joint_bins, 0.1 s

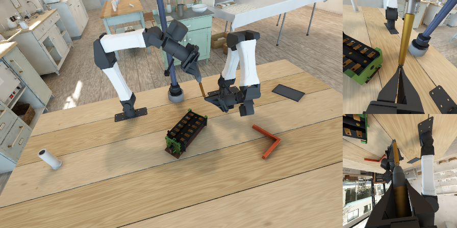R joints 72 -7 94 41 89 -1, 180 78 261, 23 77 -60, -96 29 0, 30. L joints 7 12 131 75 35 45, 196 125 108, -45 -77 -44, -86 51 -2, 3. Camera 820 -148 682, -70 9 -70, 23 97 -11

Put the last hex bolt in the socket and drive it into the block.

128 128 127 128 128 128 85 128 126 128 128 128 128 0
